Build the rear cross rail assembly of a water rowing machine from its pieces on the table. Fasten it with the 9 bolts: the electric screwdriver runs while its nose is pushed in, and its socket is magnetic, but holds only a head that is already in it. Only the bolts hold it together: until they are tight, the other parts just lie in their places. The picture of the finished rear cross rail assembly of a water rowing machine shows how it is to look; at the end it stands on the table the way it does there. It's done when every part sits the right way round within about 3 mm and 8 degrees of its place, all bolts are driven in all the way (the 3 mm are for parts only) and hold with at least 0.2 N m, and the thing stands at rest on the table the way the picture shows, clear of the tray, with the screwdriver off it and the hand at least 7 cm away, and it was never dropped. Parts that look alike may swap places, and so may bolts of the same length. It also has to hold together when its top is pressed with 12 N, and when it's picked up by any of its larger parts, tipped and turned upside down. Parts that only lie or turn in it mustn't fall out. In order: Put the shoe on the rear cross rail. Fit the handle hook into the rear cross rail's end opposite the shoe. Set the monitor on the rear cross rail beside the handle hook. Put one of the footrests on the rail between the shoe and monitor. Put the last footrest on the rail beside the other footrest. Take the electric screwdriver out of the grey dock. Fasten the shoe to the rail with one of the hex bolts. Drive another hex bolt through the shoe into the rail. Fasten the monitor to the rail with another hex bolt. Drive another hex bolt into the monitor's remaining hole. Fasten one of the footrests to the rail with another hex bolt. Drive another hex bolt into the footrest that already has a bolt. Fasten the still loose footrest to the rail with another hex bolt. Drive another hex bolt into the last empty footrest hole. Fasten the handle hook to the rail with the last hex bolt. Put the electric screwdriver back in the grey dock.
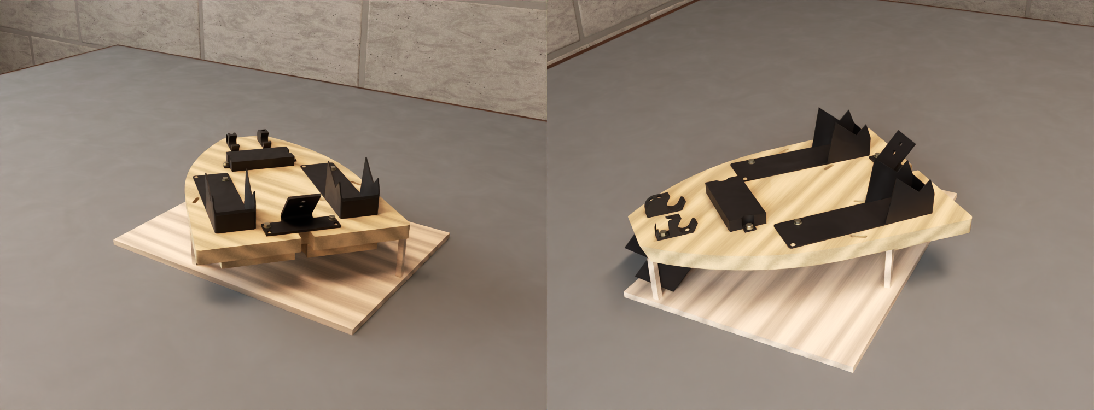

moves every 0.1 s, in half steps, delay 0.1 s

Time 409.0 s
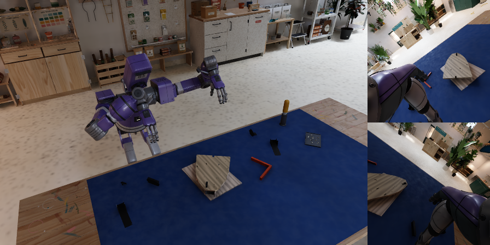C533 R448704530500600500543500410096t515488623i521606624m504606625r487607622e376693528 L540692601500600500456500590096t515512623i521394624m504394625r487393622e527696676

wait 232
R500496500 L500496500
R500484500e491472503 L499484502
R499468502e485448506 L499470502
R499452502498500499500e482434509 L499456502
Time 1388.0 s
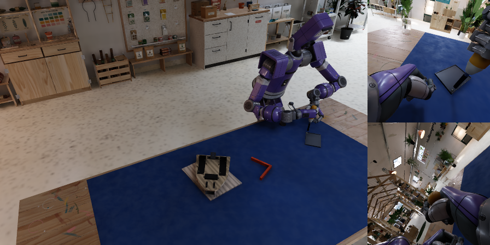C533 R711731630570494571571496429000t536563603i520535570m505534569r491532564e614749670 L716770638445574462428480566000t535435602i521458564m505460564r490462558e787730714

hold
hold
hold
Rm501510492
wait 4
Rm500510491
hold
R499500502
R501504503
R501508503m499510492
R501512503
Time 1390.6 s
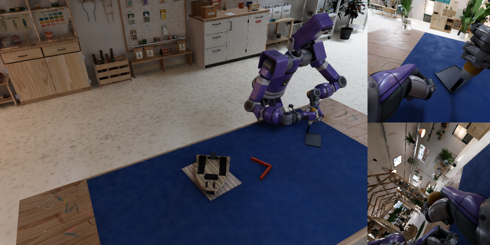C533 R711736631570495571571496430000t536563603i520535570m505534569r491532563e615749671 L716770638445574461428480566000t535435602i521458564m505460564r490462558e787730714

hold
hold
hold
hold
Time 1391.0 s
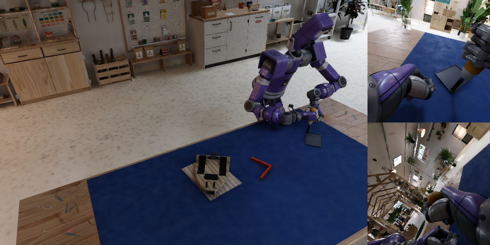C533 R711736631570495571571496430000t536563603i520535570m505534569r491532563e615749671 L716770638445574462428480566000t535435602i521458564m505460564r490462558e787730714

hold
R499500502499494502500i501509487
R497500503499488502500
R495502503500480500500
R495502503500474500500
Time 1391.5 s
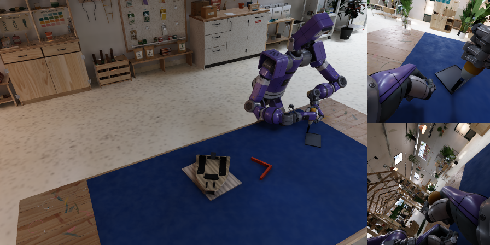C533 R711736631566495575575496434000t536563603i520535570m505534569r491532563e615749669 L716770638445574462428480566000t535435602i521458564m505460564r490462558e787730714

R493502502500468500500
R491502501500466500500
R491500501500464500500
R494500500500462500500m500511492
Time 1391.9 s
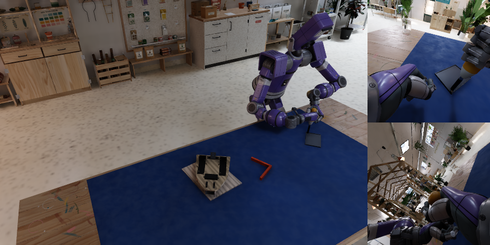C533 R708736632547495588588496453000t536563603i520535570m505534569r491532563e618748660 L716770638445574461427480566000t535435602i521458564m505460564r490462558e787730714

R494500498500462500500
R495500496500464500500
R495500496498468499500
R497500497498474499500
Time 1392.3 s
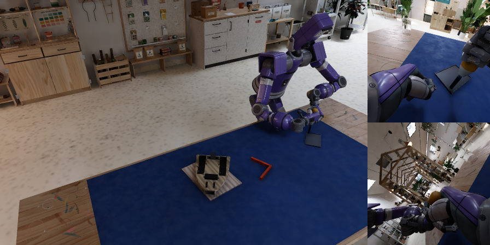C533 R706736632520495598598497480000t536563603i520536570m505535570r491532563e625744647 L716770638445574461427480566000t535435602i521458564m505460564r490462558e787730714

R497500503500484500500
R498500508500492500500
R496500511m500510491
R497498510
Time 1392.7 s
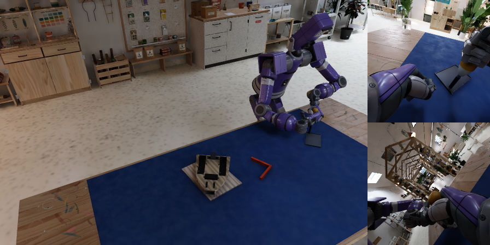C533 R705736633513495599599497487000t536563603i520536570m505535570r491532563e627744644 L716770638445574462428480566000t535435602i521458564m505460564r490462558e787730714

R495498509
R495500509
R496500505
hold
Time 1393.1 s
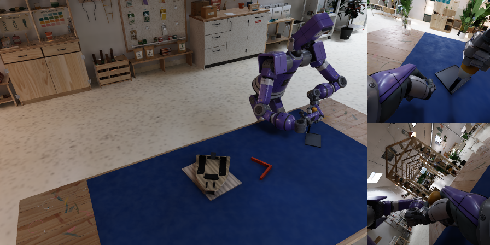C533 R704736635513495599599497487000t536563603i520535570m506534569r491532563e626744646 L716770638445574462428480566000t535435602i521458564m505460564r490462558e787730714

hold
hold
Re512508508
R500498500
R498492499r499510491
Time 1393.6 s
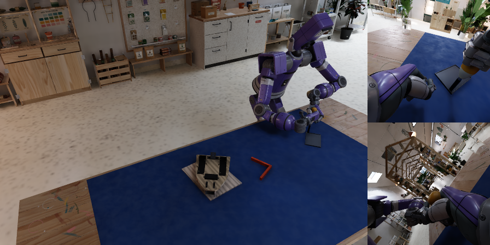C533 R704736635513495599599497487000t536563603i520535570m506534569r491532563e627745646 L716770638445574462428480566000t535435602i521458564m505460564r490462558e787730714

R503488497499502502500
R518488495499512510500
R538494493500522519500
R551502492500532527500r500509490
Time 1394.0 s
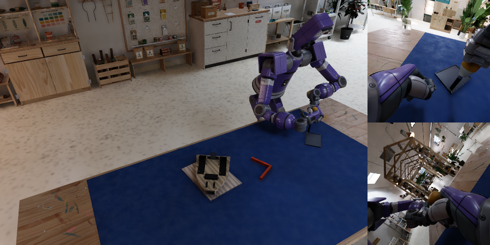C533 R706734634516496599599500484000t536563603i520536570m506535570r491532564e627745647 L716770638445574462428480566000t535435602i521458564m505460564r490462558e787730714

R561506488498536533500
R564510483497540535500
R566514478497542535500
R564520472498542537500
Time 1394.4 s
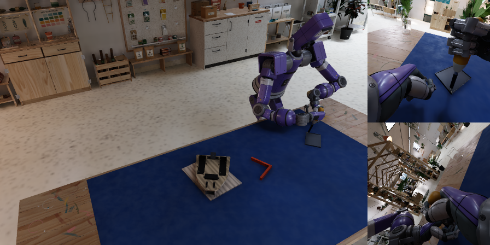C533 R718736632539502592590520461000t536563603i520536570m506534570r491532564e625745648 L716770638445574461428480566000t535435602i521458564m505460564r490462558e787730714

R559522469498542537500
R551524466497542535500
R549528461496542537500
R545530458496540537500r499509489
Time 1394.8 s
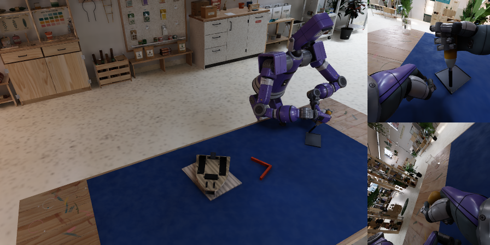C533 R732741625561515577568540438000t536563603i520536570m506534570r491532564e626744645 L716770638445574462427480566000t535435602i521458564m505460564r490462558e787730714

R542532455496542537500
R535534452496542537500
R528534452496542537500
R523538449498542539500
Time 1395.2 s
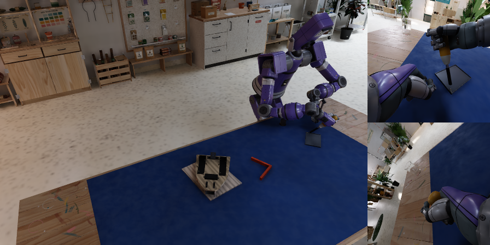C533 R741749615575533558537552423000t536563603i520536570m506534570r491532564e632743642 L716770638445574462427480566000t535435602i521458564m505460564r490462558e787730714

R516540451498542537500
R511540447498542539500
R506538449496540537500
R500538456498534533500
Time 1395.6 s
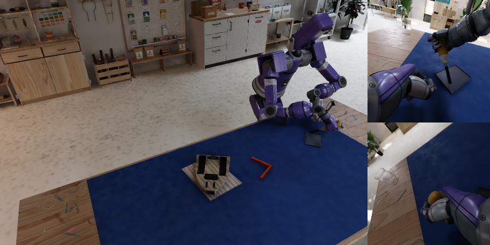C533 R744758604577553535499557418000t536563603i520536570m506534570r491532564e643743640 L716770638445574462427480566000t535435602i521458564m505460564r490462558e787730714

R495536469498526525500
R494528487499514515500
R494522500
R495516503
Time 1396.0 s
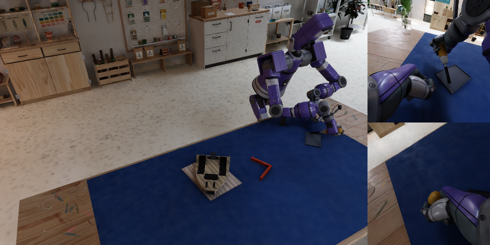C533 R744765597573565521475554419000t536563603i520536570m506534570r491532564e650742639 L716770638445574462427480566000t535435602i521458564m505460564r490462558e787730714

R497510501499500504500
hold
hold
hold
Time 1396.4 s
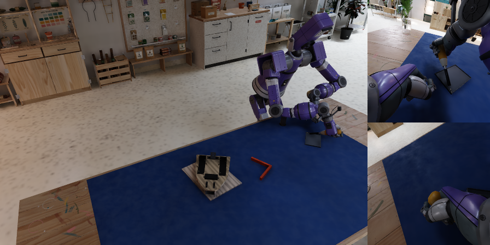C533 R743768597572567520473553420000t536563603i520536570m506534569r491532563e650743640 L716770638445574462428480566000t535435602i521458564m505460564r490462558e787730714

hold
hold
hold
Ri502508487
hold
hold
hold
hold
Ri501508487
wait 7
R499500502
R498500506
R495500509
R495500509
R493500508
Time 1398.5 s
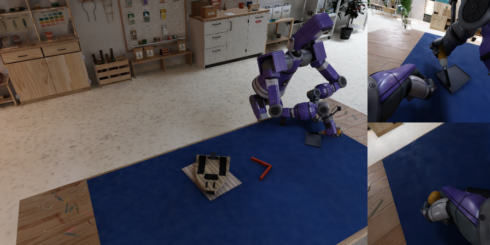C533 R743768598571567520473553419000t536563603i520536570m506534569r491532564e649743640 L716770638445574462428480566000t535435602i521458564m505460564r490462558e787730714

R494500506
R494500504
R497500503
R497500503
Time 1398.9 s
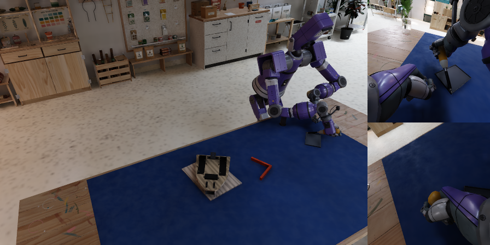C533 R742768599571567520473553420000t536563603i520536570m506534569r491532563e648744641 L716770638445574462428480566000t535435602i521458564m505460564r490462558e787730714

R498500506501500498500
R500500506504496495500m499510491
R501498509510492489500
R501494509516490482500
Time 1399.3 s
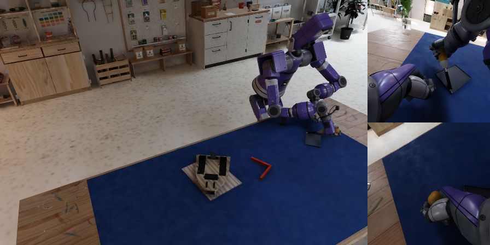C533 R742768600572566522475554420000t536563603i520536570m505534569r491532563e648744642 L716770638445574462428480566000t535435602i521458564m505460564r490462558e787730714

R501492509522486478500
R501490511525484475500m500510491
R501488511525482475500
R499488508525482475500e485496493
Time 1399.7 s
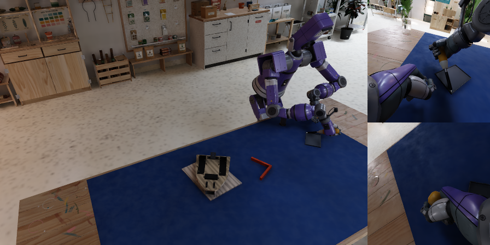C533 R742766603576552539491568428000t536563603i520535570m505534569r491532563e645744641 L716770638445574462428480566000t535435602i521458564m505460564r490462558e787730714

R499488508525484475500i501508487
R498486508525484475500
R498486508525482475500
R498486508525482475500
